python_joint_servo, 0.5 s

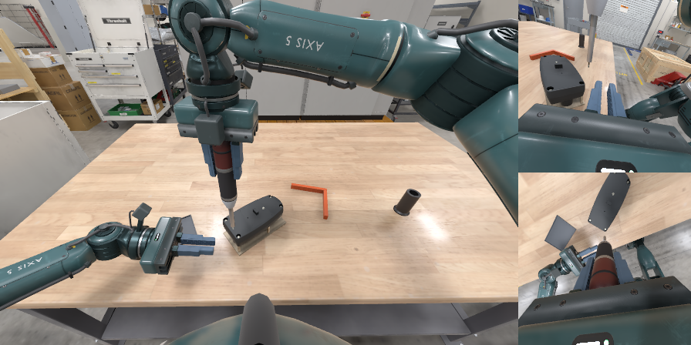R joints 110 4 -83 87 -70 99 -85, 384 60 1062, 0 0 -100, -17 -99 0, 34. L joints 22 66 -50 115 -32 44 -98, 343 112 877, 3 -99 -15, -100 -3 0, 12. Torso joints 334. Base. Head 0 39. Camera 115 0 1273, 78 0 -63, 0 -100 0
right.servo_j([1.920, 0.078, -1.454, 1.519, -1.226, 1.720, -1.481])
right.gripper.move(0.034)
left.servo_j([0.376, 1.147, -0.870, 2.007, -0.566, 0.773, -1.716])
left.gripper.move(0.012)
torso.move(0.334)
base.move(0.000, 0.000, 0.000)
head.move(0.000, 0.679)

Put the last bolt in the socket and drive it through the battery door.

right.servo_j([1.838, 0.122, -1.518, 1.394, -1.330, 1.693, -1.674])
right.gripper.move(0.000)
left.servo_j([0.945, 0.991, -1.204, 1.951, -1.261, 0.740, -0.843])
